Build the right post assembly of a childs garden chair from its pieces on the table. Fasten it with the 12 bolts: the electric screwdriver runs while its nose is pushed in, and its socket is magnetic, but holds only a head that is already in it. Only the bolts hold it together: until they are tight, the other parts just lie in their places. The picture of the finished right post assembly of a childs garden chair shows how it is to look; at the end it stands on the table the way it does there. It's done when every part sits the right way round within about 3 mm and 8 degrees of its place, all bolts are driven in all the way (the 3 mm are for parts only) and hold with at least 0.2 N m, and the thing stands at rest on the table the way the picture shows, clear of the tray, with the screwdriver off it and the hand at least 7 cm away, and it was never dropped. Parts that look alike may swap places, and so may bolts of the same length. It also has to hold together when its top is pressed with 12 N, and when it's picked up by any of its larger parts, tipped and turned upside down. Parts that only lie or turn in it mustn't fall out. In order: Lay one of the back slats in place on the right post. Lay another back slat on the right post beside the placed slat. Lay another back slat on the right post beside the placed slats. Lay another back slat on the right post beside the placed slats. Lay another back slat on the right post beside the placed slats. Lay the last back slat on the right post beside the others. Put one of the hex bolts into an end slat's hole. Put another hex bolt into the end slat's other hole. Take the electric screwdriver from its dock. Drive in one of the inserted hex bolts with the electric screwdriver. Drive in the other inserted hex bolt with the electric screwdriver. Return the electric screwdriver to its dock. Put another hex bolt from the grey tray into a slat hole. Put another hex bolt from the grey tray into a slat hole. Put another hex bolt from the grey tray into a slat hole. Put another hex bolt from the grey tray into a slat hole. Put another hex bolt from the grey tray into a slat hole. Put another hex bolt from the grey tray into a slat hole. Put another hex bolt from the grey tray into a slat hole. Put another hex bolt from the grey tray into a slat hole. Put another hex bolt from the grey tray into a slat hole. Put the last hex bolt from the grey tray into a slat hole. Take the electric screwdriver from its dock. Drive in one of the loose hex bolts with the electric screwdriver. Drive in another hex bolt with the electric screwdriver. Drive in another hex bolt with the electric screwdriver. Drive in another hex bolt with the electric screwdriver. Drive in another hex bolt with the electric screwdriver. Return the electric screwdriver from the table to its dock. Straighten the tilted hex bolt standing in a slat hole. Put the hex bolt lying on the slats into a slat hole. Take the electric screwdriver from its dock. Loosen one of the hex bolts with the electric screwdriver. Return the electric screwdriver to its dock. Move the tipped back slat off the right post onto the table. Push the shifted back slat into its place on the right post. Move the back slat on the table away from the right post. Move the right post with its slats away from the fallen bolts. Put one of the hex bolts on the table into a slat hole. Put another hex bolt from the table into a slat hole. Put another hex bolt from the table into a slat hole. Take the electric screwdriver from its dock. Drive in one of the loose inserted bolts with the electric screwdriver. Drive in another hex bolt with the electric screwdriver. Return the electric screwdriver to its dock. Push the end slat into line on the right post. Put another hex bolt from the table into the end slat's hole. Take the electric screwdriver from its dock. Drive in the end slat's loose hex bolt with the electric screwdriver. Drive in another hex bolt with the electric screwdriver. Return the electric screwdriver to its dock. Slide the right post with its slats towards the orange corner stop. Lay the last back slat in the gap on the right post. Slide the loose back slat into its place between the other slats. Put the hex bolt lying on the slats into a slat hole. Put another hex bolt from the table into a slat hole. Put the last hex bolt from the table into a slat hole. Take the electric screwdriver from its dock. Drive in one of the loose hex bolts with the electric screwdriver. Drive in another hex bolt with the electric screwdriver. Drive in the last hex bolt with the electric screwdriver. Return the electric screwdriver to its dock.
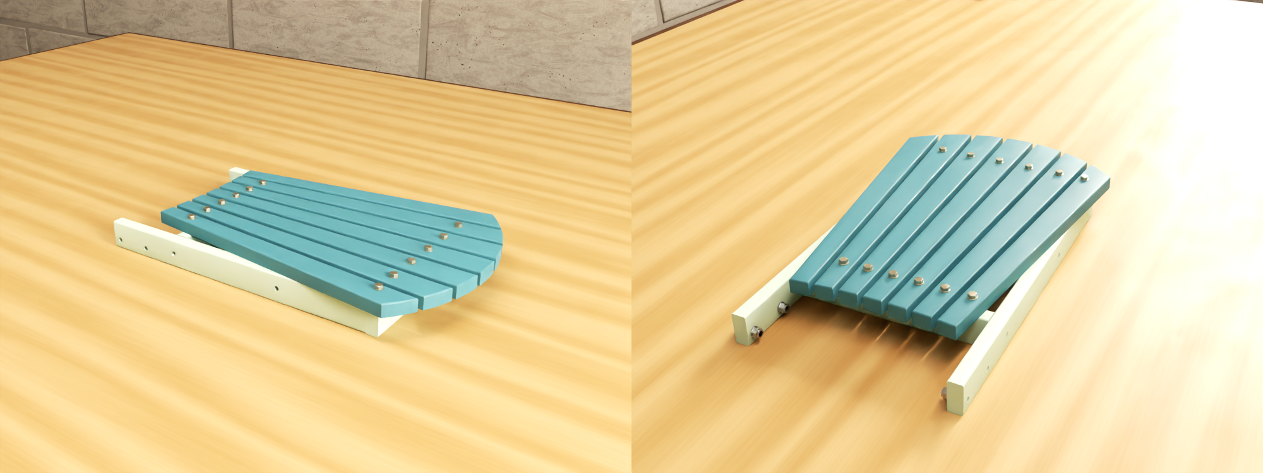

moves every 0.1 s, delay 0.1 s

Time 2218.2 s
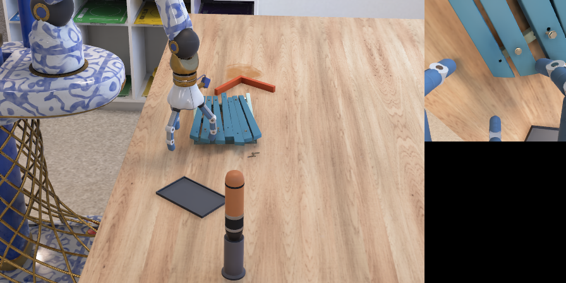C529 R484717650500600501545501411110t500437646i555531647m445531647e449585677

hold
hold
hold
hold
hold
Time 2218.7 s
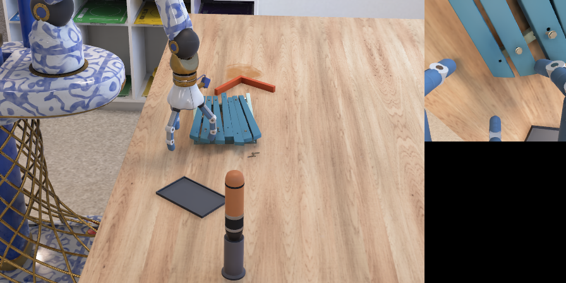C529 R484717650500600501545501411109t500437646i554531646m445531647e449585677

Ri495497501
hold
hold
hold
hold
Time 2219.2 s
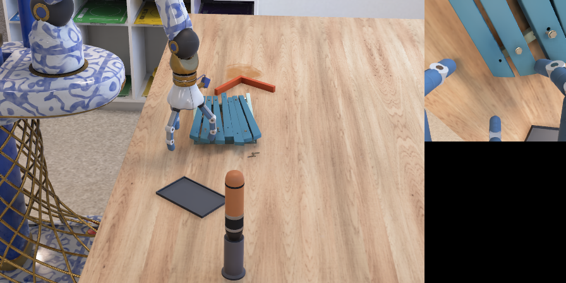C529 R484717650500600501545501411109t500437646i554531647m445531647e449585677

Ri496498500
hold
hold
Ri496498501
R499500500
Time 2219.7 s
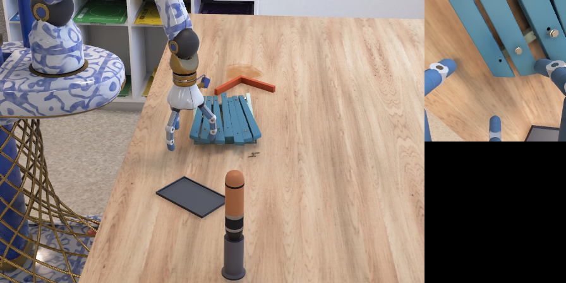C529 R484717650500600501545501411109t500437646i554531646m445531647e449585677

R498500500
hold
hold
R499501501
hold
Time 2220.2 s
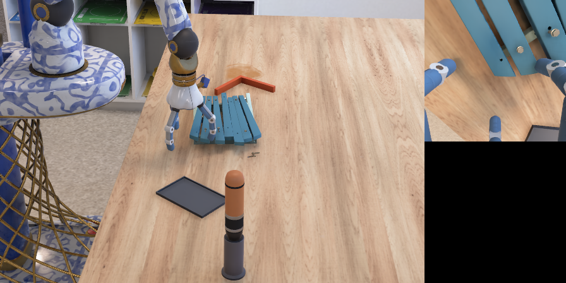C529 R483717650500600501545501411110t500437646i555532647m445531647e449585677

hold
hold
hold
hold
hold
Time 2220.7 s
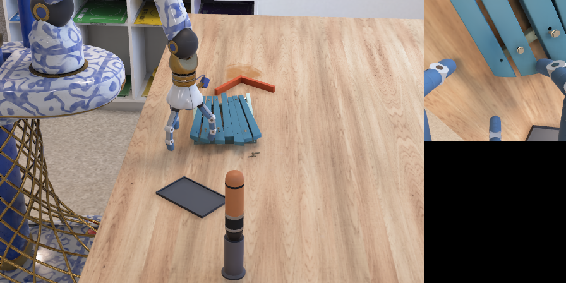C529 R483717650501600501545500411110t500437646i555532647m445531647e449585677

Ri495496500
hold
hold
hold
R499500500
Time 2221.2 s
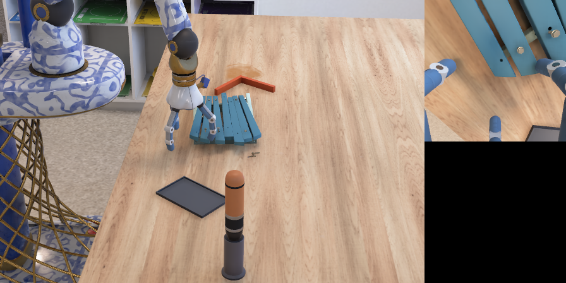C529 R483717650500600501545500411110t500437646i555532646m445531647e449585677

hold
Ri495496501
hold
hold
hold
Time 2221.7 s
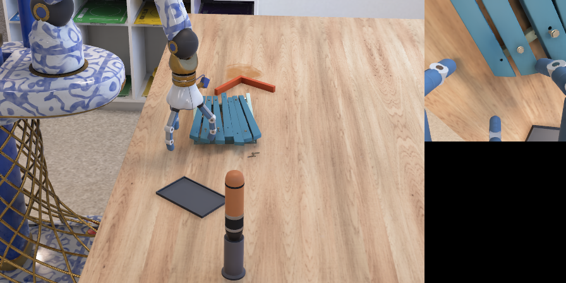C529 R483717650500600501545501411110t500437646i555531646m445531647e449585677

hold
R498500500
Ri494497501
hold
hold
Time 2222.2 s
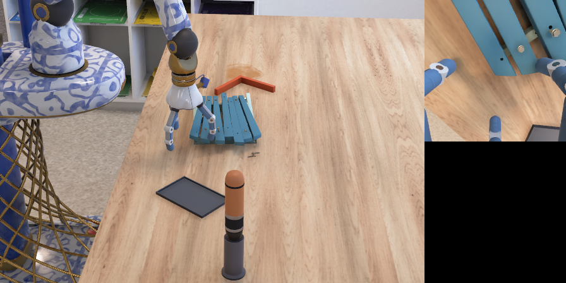C529 R483717650500600501545501411110t500437646i556532646m445531647e449585677

hold
Ri493496501
hold
Ri492496501
hold
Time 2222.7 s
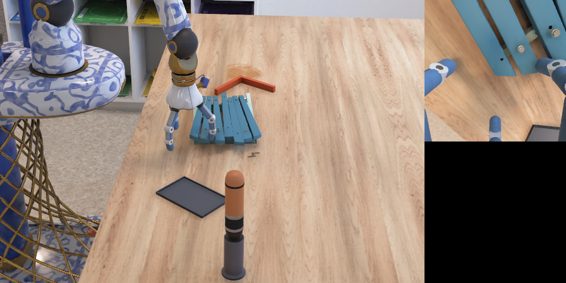C529 R483717650500600501545501411110t500437646i556532646m445531647e449585677

hold
hold
hold
hold
Ri492496501
hold
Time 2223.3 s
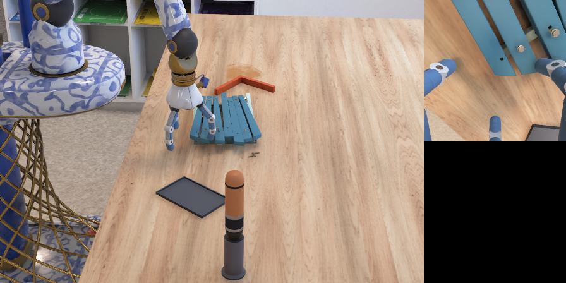C529 R483717650501600501545500411110t500437646i555531647m445531647e449585677

Ri493497501
hold
hold
hold
hold
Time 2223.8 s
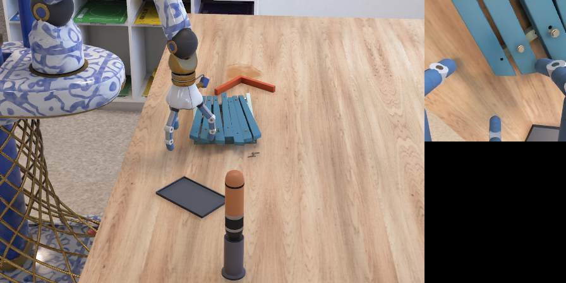C529 R483717650501600501545500411110t500437646i555532647m445531647e449585677

hold
hold
Ri492497501
hold
hold
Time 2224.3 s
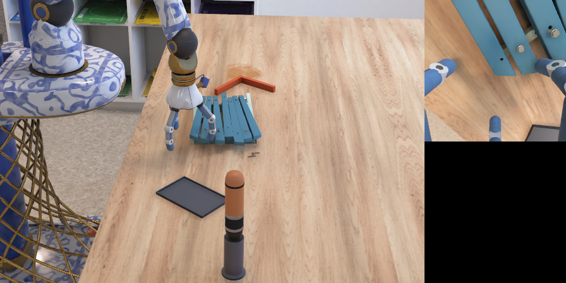C529 R483717650501600501545500411110t500437646i555532647m445531647e449585677

hold
hold
hold
Ri493496501
hold
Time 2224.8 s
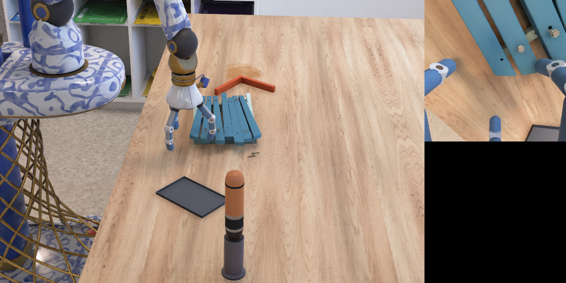C529 R483717650501600501545500411110t500437646i555532647m445531647e449585677

hold
Ri492496501
hold
hold
hold
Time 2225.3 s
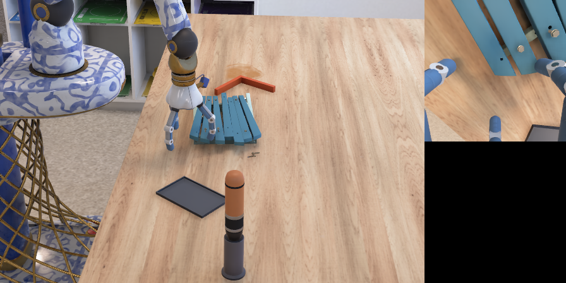C529 R483717650501600501545500411110t500437646i555531647m445531647e449585677

hold
hold
hold
hold
hold
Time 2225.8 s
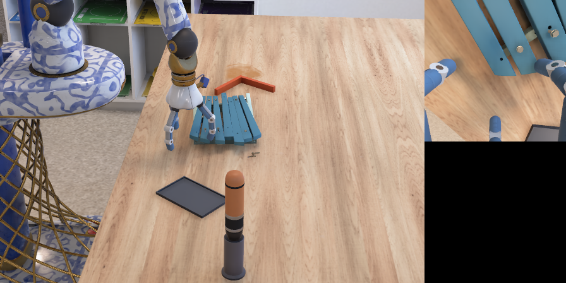C529 R483717650501600501545500411109t500437646i554531647m445531647e449585677

Ri493497501
hold
hold
Ri496498501
hold
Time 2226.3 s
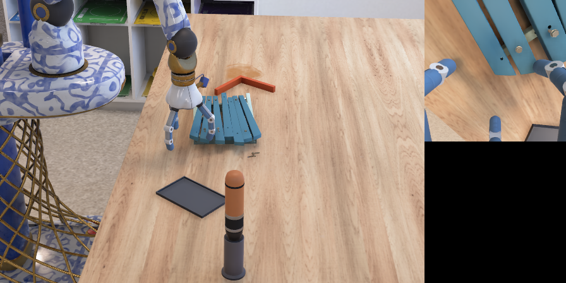C529 R483717650501600501545500411109t500437646i553531647m445531647e449585677

Ri497498501
hold
R499502501i497498501
hold
Ri497499500
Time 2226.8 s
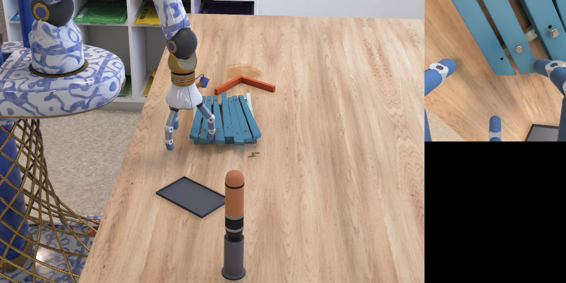C529 R483717650501600501545500411109t500437646i554531647m445531647e449585677

hold
hold
R501501500500500502500
R502500500i497498501
R502500500i498498501
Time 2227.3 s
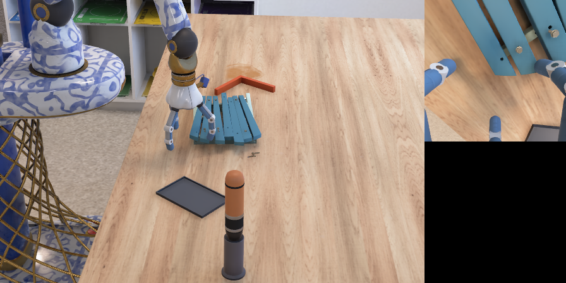C529 R483717650500600501545500411109t500437646i553531647m445531647e449585677

R502499500
R502498500
R501495500
R500492500i501501500
R500488500i502501499
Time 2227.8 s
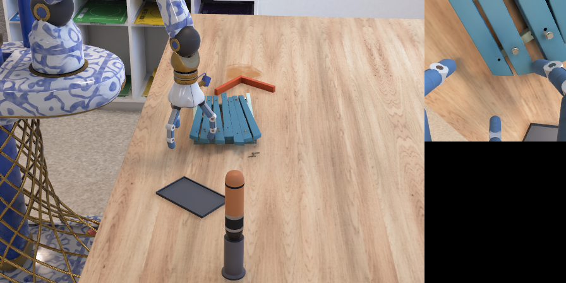C529 R484715650499600501545501411108t500437646i552530647m445531647e449584678

R501486500
R500489500
Ri501501500
hold
hold
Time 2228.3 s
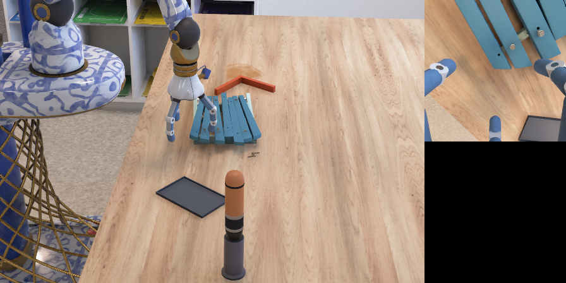C529 R484711650499600501545501411110t500437646i554531647m445531647e446582679

hold
hold
hold
hold
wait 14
R501499501500497500500t500497500i503501500m497502500
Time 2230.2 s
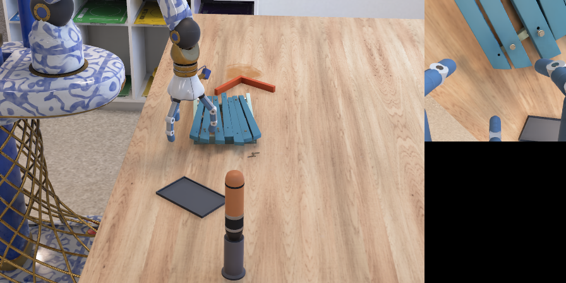C529 R484711650499600501545501411110t500437646i555532647m445531647e446582679

R504498504500485500500t500491500i507504500m493504500
R508496506500472500500t500497500i502501500m498501500
R509495508500465500500t500495500i505503500m495503500
R509495509500464500500t500491500i508505500m492505500
R509496509500464500500t500487500i512507500m488507500
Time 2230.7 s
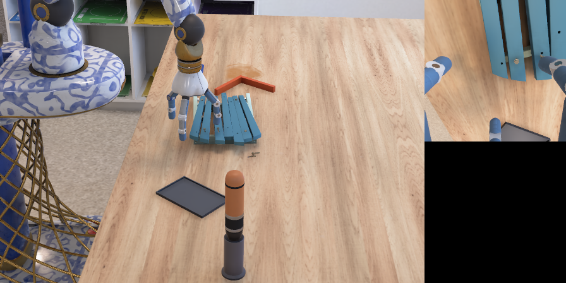C529 R487709653499600500580501440128t500428647i563536647m437536647e445581678

R510496508500464500500
R510496508500464500500
R510495509500464500500t500499500
R510495509501464500500
R510495508501464500500
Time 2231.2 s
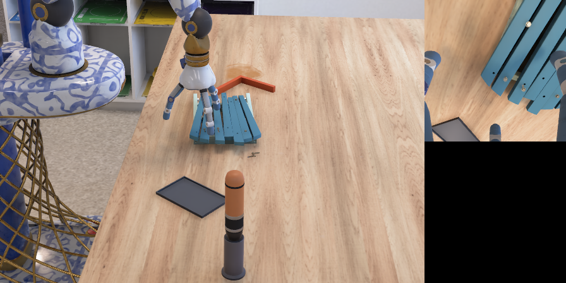C529 R492707658499600499600501496142t500418646i571541647m429541647e444581677

R510496508500464500500
R509496509500464500500
R509495509500464500500
R509495508500464500500
R509495508500464500500
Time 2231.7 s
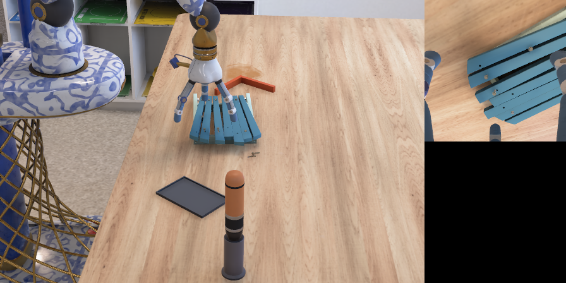C529 R497704663500600499578501563142t500418646i571541647m429541647e443581674

R508496507500468500500
R505498504500481500500
hold
hold
hold
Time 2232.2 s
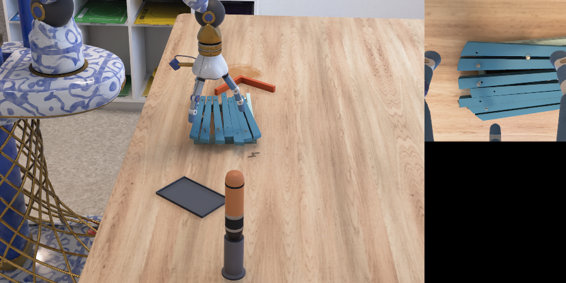C529 R499703665500600499555501583142t500418646i571541647m429541647e443582672

hold
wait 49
R500500499500504500500t500505500i496498500m504498500
R499500496500516501500t500506500i496497500
R497500493500528502500t500505500i496498500m504498500
R496500491500534502500t500504500i497498500m503498500
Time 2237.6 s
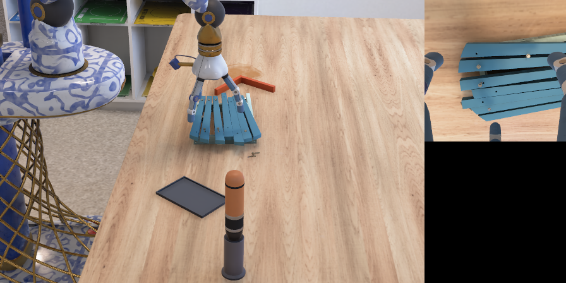C529 R499703664499600499567502574138t500423647i567539647m433539647e444582673

R497501491499535502500t500503500i496498500m503498500
R497501491499535502500t500503502i495497502m505497502
R497501491499534503500t500512502i483490503m517490503
R496500490499534503500t500522502i471483502m529483502
R496500491498534503500t500521501i472484500m528484500
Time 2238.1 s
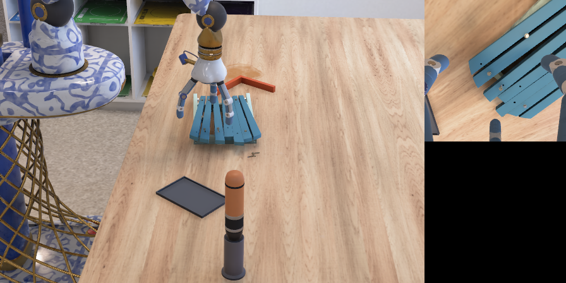C529 R497704659495600500596505526122t500430648i559534649m441534649e446583675

R496500491497535502500t500489498i514508497m486508497
R496501491497535502500i524514497m476514497
R496501491497534503500
R497501491497534503500
R497500491497534502500t500497499
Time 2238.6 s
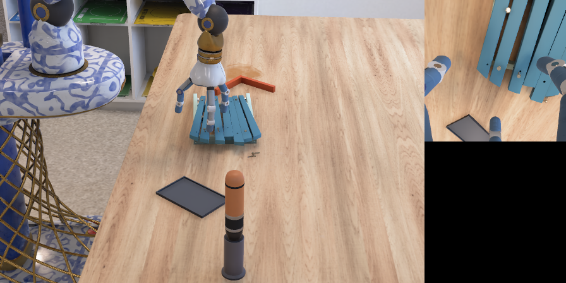C529 R495704654490600500593509464124t500429647i560535648m440535648e449584678

R496501491496534502500
R496503492496534503500t500500499
R498505493496531503500t500501500
R498510493497520502500
R498513495499509501500
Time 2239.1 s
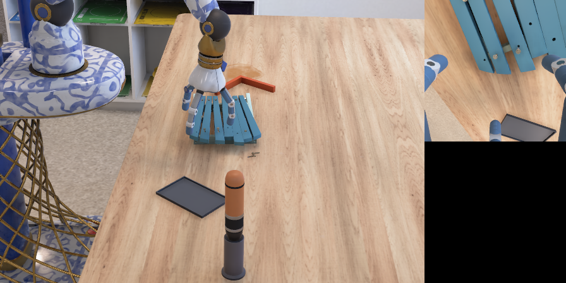C529 R494706649486599501551508415129t500427646i563536647m437536647e454588681

R499513497
R500510499
R500505500
hold
hold
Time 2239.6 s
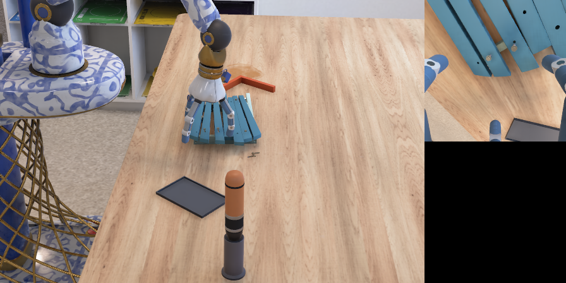C529 R494711648485599501548508412129t500427647i563536647m437536647e456590680

R500500500
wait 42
R500501500
R500503500
R500505500
R500506500
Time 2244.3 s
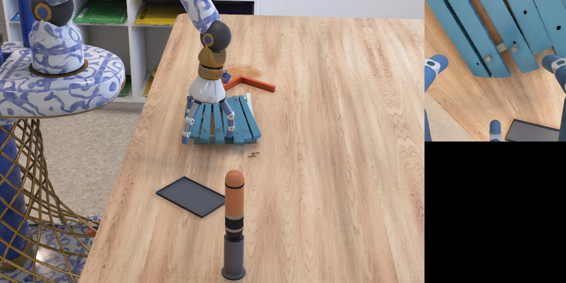C529 R493712648485599501548508413129t500427647i563536647m437536647e456591680

R500505500
R500505500
R500504500
R500504500
R500503500
